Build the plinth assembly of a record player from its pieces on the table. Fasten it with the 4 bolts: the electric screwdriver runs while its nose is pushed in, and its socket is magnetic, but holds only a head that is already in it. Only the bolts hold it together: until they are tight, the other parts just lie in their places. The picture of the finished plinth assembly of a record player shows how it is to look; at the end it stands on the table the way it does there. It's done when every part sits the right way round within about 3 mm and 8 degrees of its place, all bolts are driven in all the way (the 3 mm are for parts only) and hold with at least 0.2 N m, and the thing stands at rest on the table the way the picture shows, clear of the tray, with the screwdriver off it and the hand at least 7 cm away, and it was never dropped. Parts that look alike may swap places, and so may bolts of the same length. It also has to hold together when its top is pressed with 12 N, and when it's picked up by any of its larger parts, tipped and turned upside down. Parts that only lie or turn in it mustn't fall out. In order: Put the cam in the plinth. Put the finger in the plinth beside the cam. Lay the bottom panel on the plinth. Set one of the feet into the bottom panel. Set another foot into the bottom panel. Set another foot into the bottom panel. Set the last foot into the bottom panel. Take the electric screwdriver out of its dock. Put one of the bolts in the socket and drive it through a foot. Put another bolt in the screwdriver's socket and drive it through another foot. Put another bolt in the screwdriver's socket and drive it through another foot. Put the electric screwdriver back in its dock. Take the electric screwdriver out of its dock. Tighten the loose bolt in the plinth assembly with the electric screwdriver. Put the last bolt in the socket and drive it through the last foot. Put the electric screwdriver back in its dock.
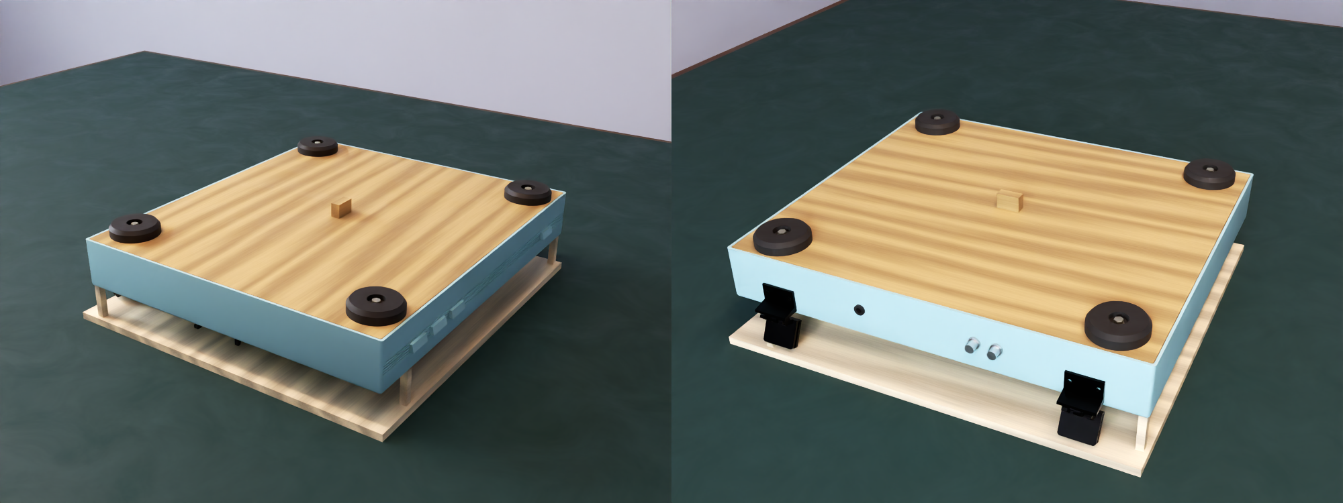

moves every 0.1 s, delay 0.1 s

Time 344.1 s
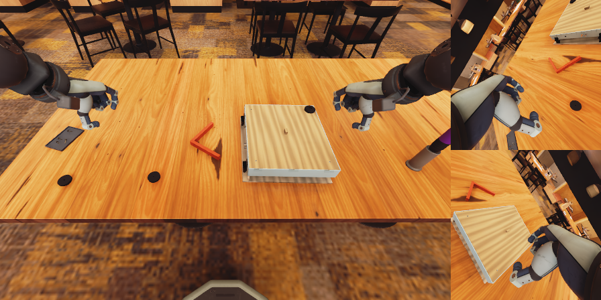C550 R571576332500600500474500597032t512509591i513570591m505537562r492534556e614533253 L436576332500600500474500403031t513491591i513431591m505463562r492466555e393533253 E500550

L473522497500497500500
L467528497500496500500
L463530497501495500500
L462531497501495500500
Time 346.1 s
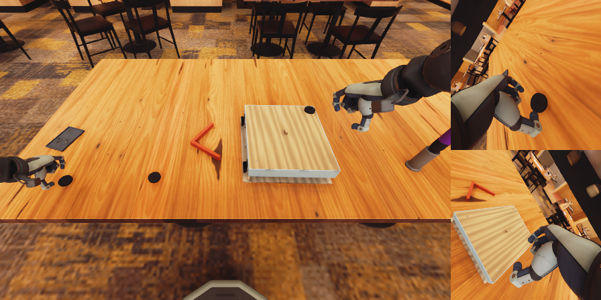C550 R571576332500600500474500597032t512509591i513570591m505537562r492534556e615533253 L373634330500600500500500400031t513491591i513431591m505463562r492466555e377574239 E500550

hold
hold
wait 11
L501502499
L502506499
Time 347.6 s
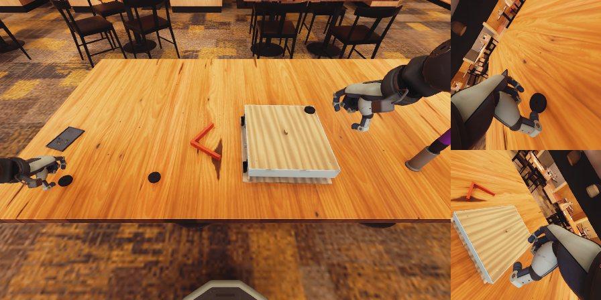C550 R571576332500600500474500597032t512509591i513570591m505537562r492534556e615533253 L373635330500600500500500400031t513491591i513431591m505463562r492466555e377574239 E500550

L502510499
L502512499501500500500
L501513499
L501512499
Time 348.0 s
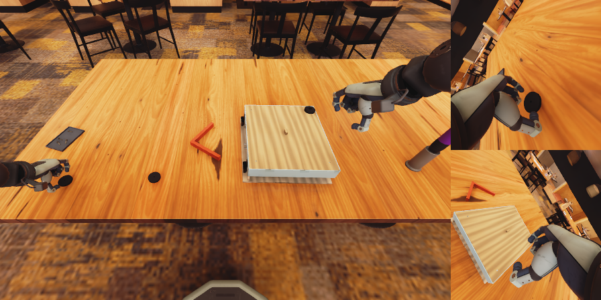C550 R571576332500600500474500597032t512509591i513570591m505537562r492534556e615533253 L374639330500600500500500400031t513491591i513431591m505463562r492466555e377575239 E500550

L501507500
hold
L500500499
L500500499t500498500i500502501
Lt501495500i501505501
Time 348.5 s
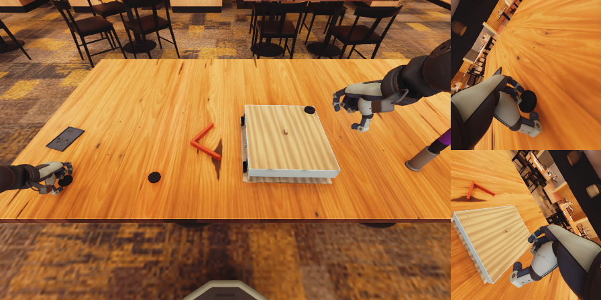C550 R571576332500600500474500597032t512509591i513570591m505537562r492534556e614533253 L373642331500600501500501400031t513491591i513431591m505463562r492466555e377574240 E500550

Lt501492500i501508500
Lt501494500i501510500
Li500505500
Lt500500499i500501499
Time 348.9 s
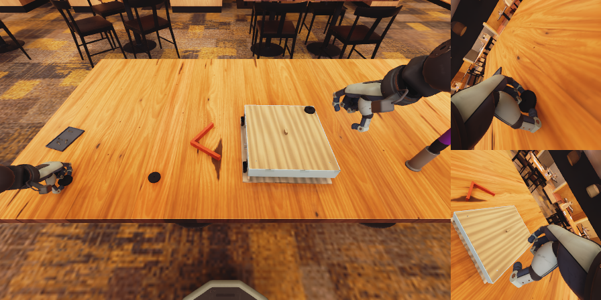C550 R571576332500600500474500597032t512509591i513570591m505537562r492534556e615533253 L373642331500600501500501400023t513486591i513437592m505463562r492466555e377574240 E500550

Lt500497499i501503498m500500498r500500498
Li501504498m500500497
Lt500496499i501505499r500500498
Lt500495499m500500497r500500498
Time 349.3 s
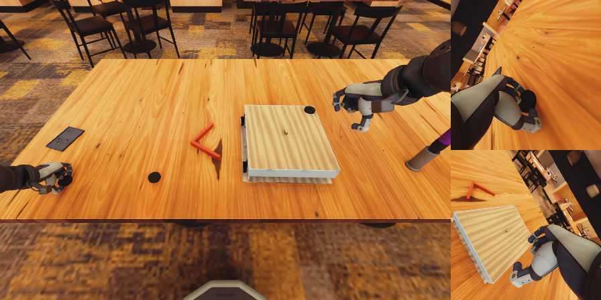C550 R571576332500600500474500596032t512509591i513570591m505537562r492534556e615533253 L374642330500600501500501400023t513486590i514437591m505463560r492466554e377574240 E500550

Li500505499r500500498
Lm500500497r500500498
Lr500500498
Lm500500497r500500498
Lr500500498
Lm500500498r500500498
Lm500500498r500499498
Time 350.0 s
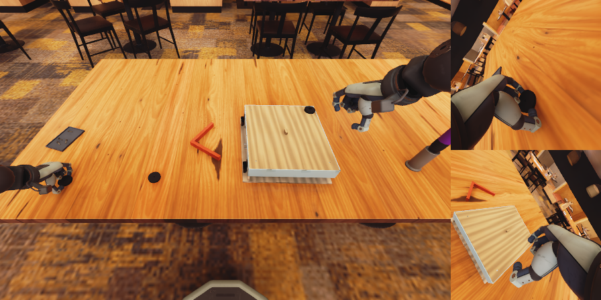C550 R571576332500600500474500597032t512509591i513570591m505537562r492534556e615533253 L374642330500600501500501400022t513485590i514437591m505463555r492466549e377574240 E500550

Lm500499498
Lr500499499
Lr500499499
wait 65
R498499500499501501500 L501494499
R493498501498502504500 L501486499
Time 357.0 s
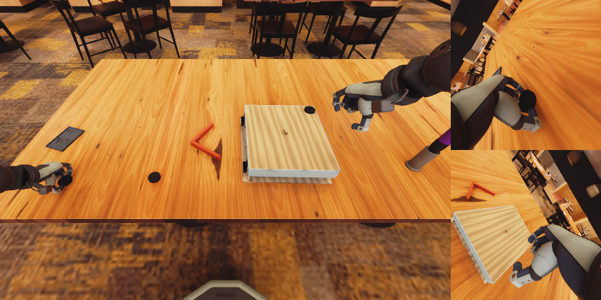C550 R571576332500600500474500597032t512509591i513570591m505537562r492534556e615533253 L374642330500600500500500400023t513485590i514437591m505462553r492464547e377574240 E500550

R486497502495504507500 L504475500501500499500
R480496503493506510500 L509466500502501497500
R475495504491507512500 L518463500504502493500
R473495505490507514500 L529466501506504488500
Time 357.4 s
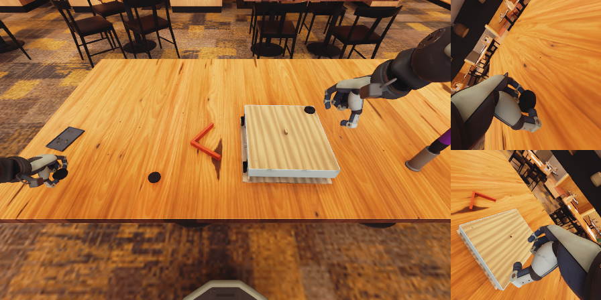C550 R564575333488599492480506598032t512509591i513570591m505537562r492534556e612531256 L376631331504600503500503400023t513485590i514437591m505462553r492464547e377575238 E500550

R472494506490508515500 L536470502507505485500
R473495506490508515500 L538472502507505484500
R473495506491508514500 L538473503508505484500
R472495505491508514500 L537474504508505484500
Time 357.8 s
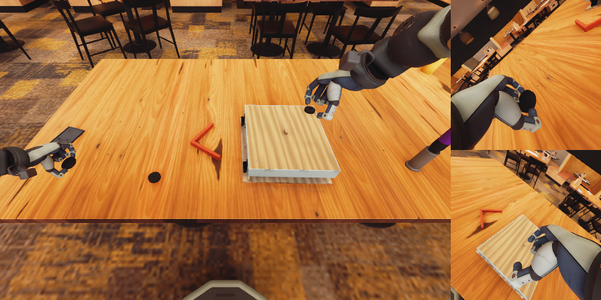C550 R551573336467592480489518598032t512509591i513570591m505537562r492534556e607530262 L392619332525596512495514401023t513485590i514437591m505462553r492464547e377579236 E500550

R472495505490508515500 L536475504508505484500
R473496505490508515500 L537474504508506484500
R473496505490508514500 L537474504508506483500
R472496505490508514500e494511516 L538474505508505483500
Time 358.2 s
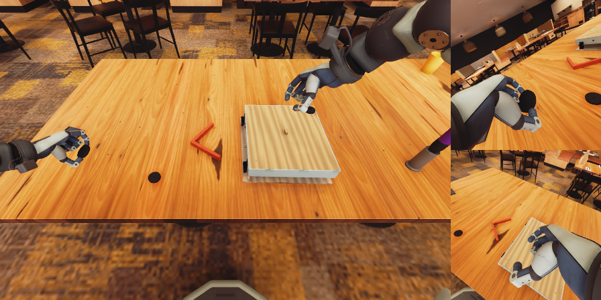C550 R538571338446579473496530595032t512509591i513570591m505537562r492534556e604531269 L408608335548586520491527404023t513485590i514437591m505462553r492464547e377581234 E500550

R471496505490508515500 L538475506508505484500e500497501
R472496505490509515500 L538476506508505484500
R472495504491508514500 L538476505508505484500
R472497504491508514500 L538477503509505484500
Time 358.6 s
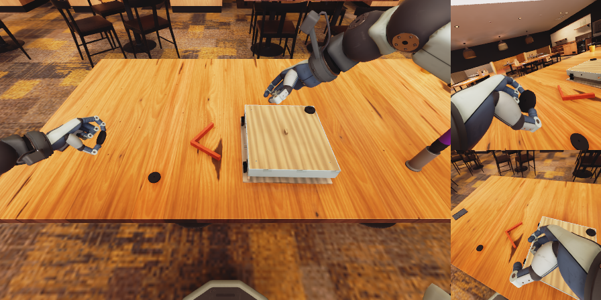C550 R525568341427562470500544590032t512509591i513570591m505537562r492534556e601535275 L424597338568569524493539408023t513485590i514437591m505462553r492464547e377581235 E500550

R472497504490508515500 L538476503509505484500
R472497504490508515500 L538477503508505483500
R472497505490508514500 L538476504508505483500e503474521
R472497504490508514500 L538476504509505483500
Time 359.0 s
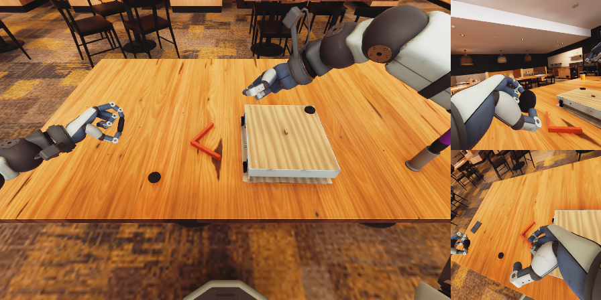C550 R512566343413541471499556583032t512509591i513570591m505537562r492534556e600540281 L441586340584548525496551414023t513485590i514437591m505462553r492464547e377575238 E500550

R472497504490509515500 L538476504509505484500
R471495503490508515500 L539475504509505484500
R471497503491507513500 L539475504508505483500
R471498502492507512500 L538475505508505483500
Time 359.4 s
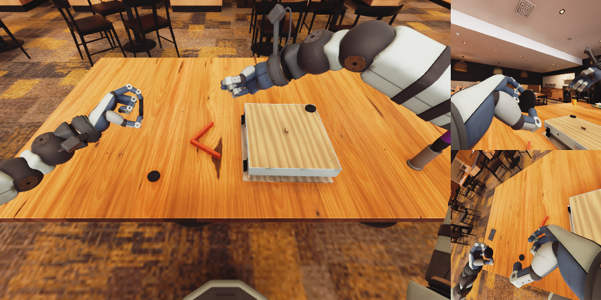C550 R499563345404518478495568574032t512509591i513570591m505537562r492534556e597545286 L457574342594525523503561421023t513485590i514437591m505462553r492464547e380562252 E500550

R470499500494505509500 L536477504508504484500
R470499497497503505500 L534478504508504485500
R474499495499502502500 L528482502506503488500
R480499495 L521487501505502492500
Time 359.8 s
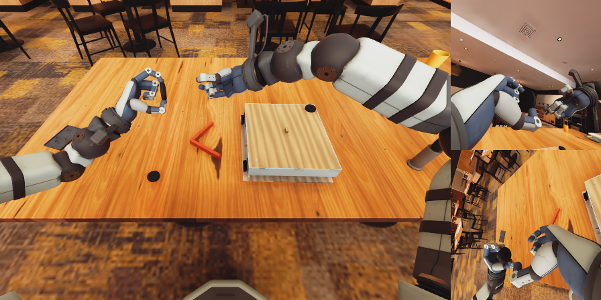C550 R486562345402506483493572569032t512509591i513570591m505537562r492534556e591548291 L472564344598501518512567427023t513485590i514437591m505462553r492464547e389560269 E500550

R488499496 L513491499503501495500
hold
hold
hold
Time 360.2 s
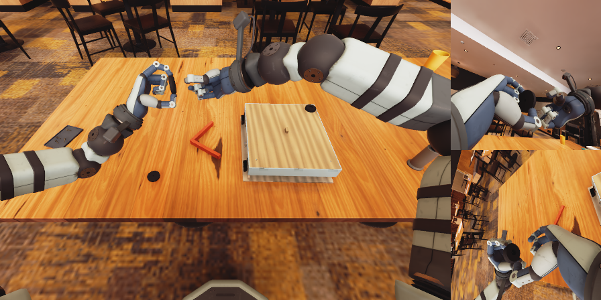C550 R481562344401506484493572569032t512509591i513570591m505537562r492534556e587547293 L476561344598494517516569429023t513485590i514437591m505462553r492464547e393561276 E500550

hold
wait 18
R497499499
R492499498500499501500
R487499497
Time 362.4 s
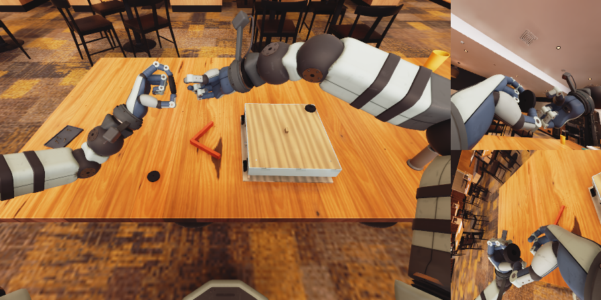C550 R480562344402506484493572569032t512509591i513570591m505537562r492534556e587547293 L476562344598494517516569429023t513485590i514437591m505462553r492464547e393561276 E500550

R484500497500499501500
R485500498501499501500
R487500498
R491500498500500501500
